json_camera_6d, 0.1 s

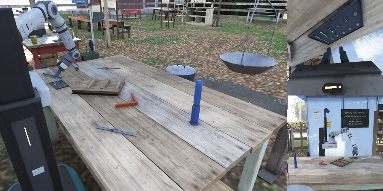R -650 -139 1478, -63 77 4, 23 24 -94, 25. Base. Camera 578, 0 -90 -44
{"arm": {"position": [-0.650, -0.139, 1.478], "rotation": [0.737, 0.588, 0.333, 0.235, 0.240, -0.942], "gripper": 0.025}, "base": [0.000, 0.000, 0.000]}

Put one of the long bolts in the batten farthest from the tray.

{"arm": {"position": [-0.652, -0.137, 1.480], "rotation": [0.656, 0.612, 0.442, 0.367, 0.253, -0.895], "gripper": 0.025}, "base": [0.000, 0.000, 0.000]}
